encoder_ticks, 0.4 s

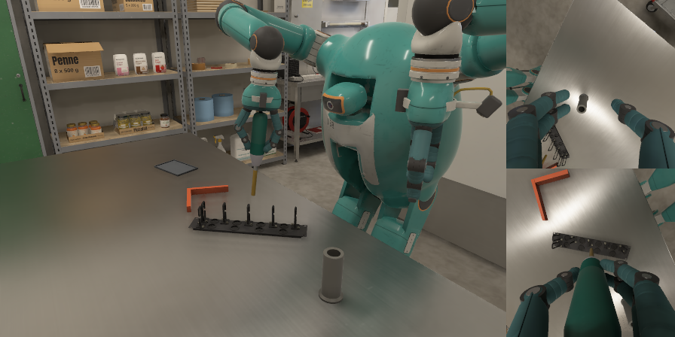R joints 118 35 -90 96 -77 80 112, 438 8 993, 8 -8 -99, -87 48 -11, 26, tips 0 -22 145, 12 21 146, -12 22 146. L joints 106 99 -89 102 -73 88 55, 422 429 1042, -1 0 -100, 87 50 -1, 60, tips 0 39 146, 12 -38 147, -12 -37 147. Torso joints 467. Base. Camera 889 732 1259, -48 -80 -36, -85 52 -2
3391,2449,1023,3142,1169,2962,3323,26,0,-22,145,12,21,146,-12,22,146,3258,3170,1034,3210,1220,3051,2669,60,0,39,146,12,-38,147,-12,-37,147,467,0,0,2048

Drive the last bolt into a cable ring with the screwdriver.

3351,2547,1066,3118,1214,2983,3089,11,0,5,134,12,1,137,-12,-1,136,3258,3170,1034,3209,1219,3051,2669,60,0,39,146,12,-38,147,-12,-38,147,467,0,0,2048
